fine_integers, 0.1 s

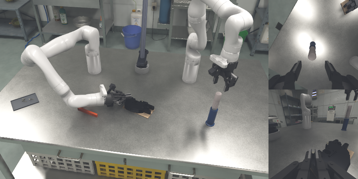R 357 -44 54, -49 86 -18, 87 49 -1, 8. L 445 432 273, 0 0 -100, -80 -60 0, 62. Camera 1390 157 978, -76 -12 -64, -15 99 0
35667,-4448,5405,-9214,-15602,-7540,801,44482,43193,27337,28128,-13975,-28,6241

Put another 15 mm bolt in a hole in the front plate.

35672,-4443,5409,-9215,-15606,-7539,2301,44477,43200,27340,28129,-13973,-29,6239
